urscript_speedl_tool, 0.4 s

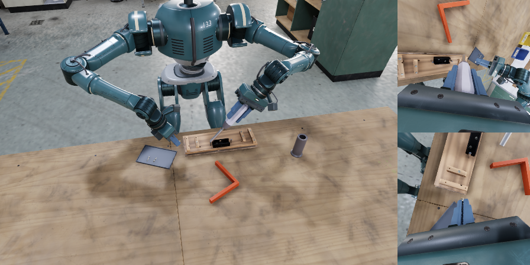R -104 733 688, 42 90 8, 58 -20 -79, 2. L 115 601 685, -59 80 -11, -79 -60 -13, 29. Base. Camera 819, -1 70 71, 100 2 0

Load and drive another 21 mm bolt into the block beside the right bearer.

speedl(in_tool([0.094, 0.122, 0.087, -0.20, 0.62, 0.87]), a=5) # right
rq_move(255) # right
speedl(in_tool([0.000, 0.000, 0.000, 0.00, 0.00, 0.00]), a=5) # left
rq_move(254) # left
set_base([0.000, 0.000, 0.000])
